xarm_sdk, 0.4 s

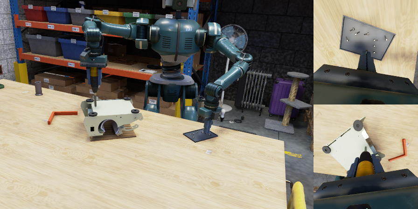R 531 -398 248, 0 1 -100, -1 -100 -1, 35. L 542 143 37, -1 -3 -100, -59 80 -2, 2. Base. Camera 1680 -133 579, -94 2 -35, 0 100 6
right.set_servo_cartesian([530.9, -397.5, 248.4, -179.3, 0.2, -0.5])
right.set_gripper_position(268)
left.set_servo_cartesian([542.1, 142.5, 37.3, -178.8, -1.3, -143.6])
left.set_gripper_position(12)
base.move(0.0, 0.0, 0.0)

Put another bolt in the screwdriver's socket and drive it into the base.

right.set_servo_cartesian([532.4, -393.8, 238.3, -179.9, 0.0, -0.5])
right.set_gripper_position(1)
left.set_servo_cartesian([520.9, 83.5, 60.1, -165.9, -15.0, -131.3])
left.set_gripper_position(2)
